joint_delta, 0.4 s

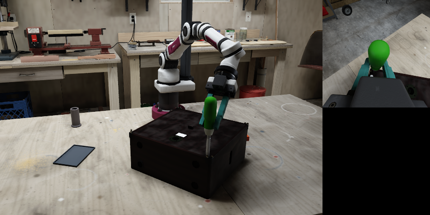R joints -5 53 51 -60 61 54, 656 -73 239, 50 -50 -70, -70 -71 0, 29. Camera 1333 -389 553, -91 24 -34, 26 97 0

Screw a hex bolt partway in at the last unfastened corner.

R501502500502499501471
